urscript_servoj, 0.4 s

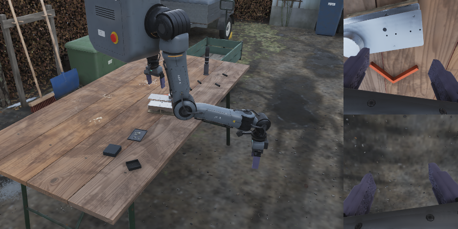R joints 2 2 38 76 -1 -79 18, 356 -491 51, 0 0 -100, 81 58 0, 84. L joints 59 56 -94 105 -57 -32 141, 413 289 181, 17 3 -98, -18 98 0, 94. Torso joints 613. Base. Camera -780 -1110 975, 60 64 -48, 73 -69 0
servoj([0.0395, 0.0343, 0.6611, 1.3292, -0.0207, -1.3789, 0.3095]) # right
rq_move(27) # right
servoj([1.0334, 0.9687, -1.6488, 1.8329, -1.0005, -0.5577, 2.4668]) # left
rq_move(0) # left
set_torso([0.613])
set_base([0.000, 0.000, 0.0000])

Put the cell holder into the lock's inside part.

servoj([0.0404, 0.0356, 0.6586, 1.3275, -0.0192, -1.3784, 0.3108]) # right
servoj([1.0348, 0.9693, -1.6477, 1.8335, -1.0016, -0.5572, 2.4669]) # left
set_base([-0.009, 0.119, -0.2229])
